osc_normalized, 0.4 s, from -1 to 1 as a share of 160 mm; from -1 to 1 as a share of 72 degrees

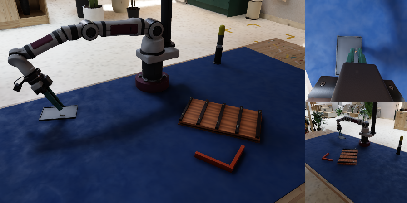R 46 -473 51, 21 42 -88, 90 -44 0, 10. Camera 1036 -634 653, -72 45 -53, 52 85 1

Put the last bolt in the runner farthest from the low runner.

[-0.007, -0.014, -0.046, 0.004, 0.000, -0.036, 0.75]
